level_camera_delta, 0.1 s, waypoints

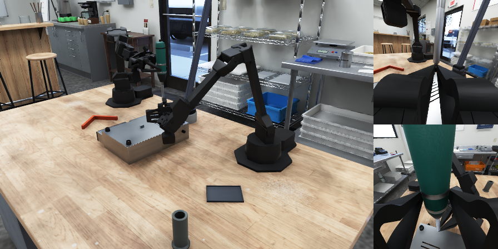R -102 266 1101, 82 30 -49, -51 -1 -86, 37. L -100 408 1089, -18 -1 98, 98 -1 18, 2. Camera 587, -1 41 91, 100 2 0

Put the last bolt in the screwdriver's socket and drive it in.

R500500500500500500490 L500499500500500500498
